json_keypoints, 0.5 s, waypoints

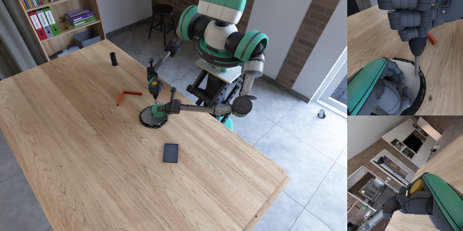R 437 -44 955, -14 99 9, 99 13 10, 0, tips 35 64 103, 20 38 68, 5 37 68, -9 33 63, -22 32 59. L 462 -67 778, -36 -34 -87, -69 73 0, 3, tips 17 -34 106, 18 -60 108, 6 -43 74, -10 -40 66, -21 -39 60. Base. Camera 1036 639 1774, -46 -47 -75, -72 69 1
{"right": {"points": [453.9, -162.6, 945.0, 427.4, -45.6, 954.4, 447.1, -43.0, 956.5], "thumb": [35.1, 63.7, 102.8], "index": [19.9, 37.7, 67.6], "middle": [5.2, 36.5, 67.5], "ring": [-9.3, 32.7, 62.9], "little": [-22.1, 31.6, 59.5]}, "left": {"points": [505.2, -25.7, 882.4, 453.8, -58.3, 778.3, 469.4, -74.9, 778.3], "thumb": [17.4, -33.8, 106.3], "index": [18.1, -60.3, 108.1], "middle": [5.8, -43.1, 73.7], "ring": [-10.2, -40.2, 66.1], "little": [-21.3, -38.9, 59.8]}, "base": [0.0, 0.0, 0.000]}

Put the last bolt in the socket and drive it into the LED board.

{"right": {"points": [454.7, -162.8, 939.0, 428.1, -46.0, 951.3, 447.8, -43.4, 953.2], "thumb": [34.4, 65.1, 102.0], "index": [20.2, 44.6, 56.6], "middle": [4.6, 44.4, 61.3], "ring": [-11.2, 42.6, 52.7], "little": [-21.1, 41.5, 49.3]}, "left": {"points": [505.3, -26.9, 881.8, 453.6, -59.2, 777.8, 469.3, -76.0, 777.7], "thumb": [17.9, -33.6, 106.7], "index": [18.1, -59.4, 108.0], "middle": [5.6, -43.0, 73.7], "ring": [-10.3, -40.5, 66.3], "little": [-20.7, -38.8, 58.9]}, "base": [0.0, 0.3, 0.000]}
